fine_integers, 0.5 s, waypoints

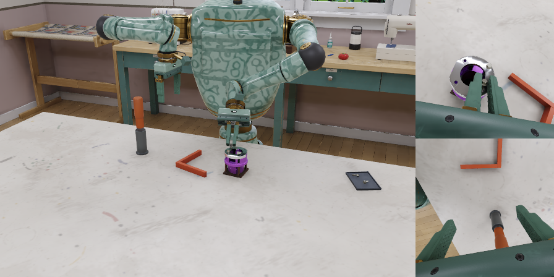R 440 -200 242, 0 -1 -100, 96 -28 0, 96. L 506 27 103, 78 0 -63, 1 -100 1, 11. Base. Camera 1846 183 705, -90 -16 -40, -17 99 -1
44010,-19980,24154,25117,18738,-84,9627,50632,2717,10325,28292,157,13437,1066,0,0,0

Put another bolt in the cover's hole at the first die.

44008,-19959,24157,25112,18732,-83,9627,49938,2726,9988,25961,115,17522,30,-16,0,0
